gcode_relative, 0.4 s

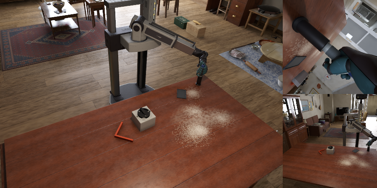R 589 289 903, 19 -97 -12, 96 21 -19, 0, tips 35 60 106, 19 34 83, 5 30 78, -8 26 70, -20 29 68. Base. Camera 1615 -844 1919, -65 38 -66, 47 88 3

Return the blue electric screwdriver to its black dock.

G91 G1 X0.0 Y0.0 Z0.0 A0.0 B0.0 C0.0 S92.0
M100 (thumb) -18.6 -56.2 7.1
M100 (index) 0.7 57.5 13.6
M100 (middle) -1.6 61.8 33.4
M100 (ring) -3.8 76.3 45.6
M100 (little) -9.1 66.8 33.5
